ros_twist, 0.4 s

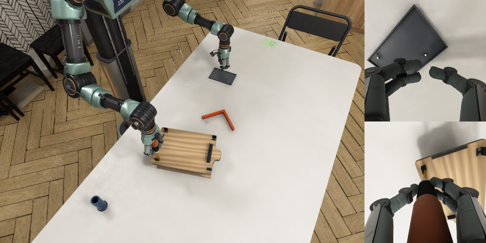R 449 -402 196, 2 -1 -100, -7 100 -1, 18, tips 0 -18 145, 12 16 146, -12 18 146. L 426 313 50, 0 0 -100, -75 67 1, 11, tips 0 15 130, 12 -14 131, -12 -14 131. Base. Camera 828 -720 1088, -32 45 -83, 86 52 -5

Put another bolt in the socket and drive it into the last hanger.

right_twist: {linear: {x: 0.000, y: 0.001, z: -0.007}, angular: {x: 0.00, y: 0.00, z: 0.00}}
right_gripper: {position: 0.004}
right_thumb: {thumb_x: 0.000, thumb_y: 0.000, thumb_z: 0.000}
right_index: {index_x: 0.000, index_y: 0.000, index_z: 0.000}
right_middle: {middle_x: 0.000, middle_y: 0.000, middle_z: 0.000}
left_twist: {linear: {x: 0.000, y: 0.001, z: 0.000}, angular: {x: 0.00, y: 0.00, z: 0.00}}
left_gripper: {position: 0.011}
left_thumb: {thumb_x: 0.000, thumb_y: 0.000, thumb_z: 0.000}
left_index: {index_x: 0.000, index_y: 0.000, index_z: 0.000}
left_middle: {middle_x: 0.000, middle_y: 0.000, middle_z: 0.000}
cmd_vel: {linear: {x: 0.000, y: 0.000}, angular: {z: 0.000}}
